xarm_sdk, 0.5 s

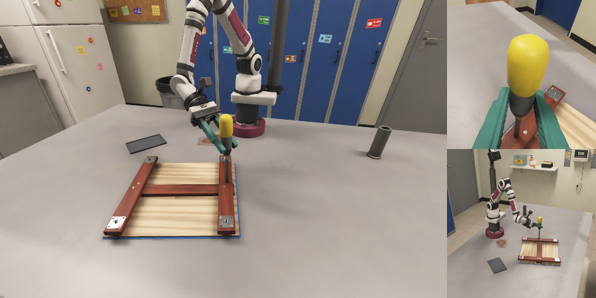R 421 29 159, 50 71 -49, 82 -58 0, 29. Camera 867 158 434, -81 -26 -52, -29 96 -2
arm.set_servo_cartesian([421.4, 29.0, 158.6, -179.8, -60.6, 54.7])
arm.set_gripper_position(311)

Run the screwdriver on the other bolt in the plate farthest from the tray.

arm.set_servo_cartesian([439.7, 25.9, 163.6, -179.5, -60.5, 54.4])
arm.set_gripper_position(0)
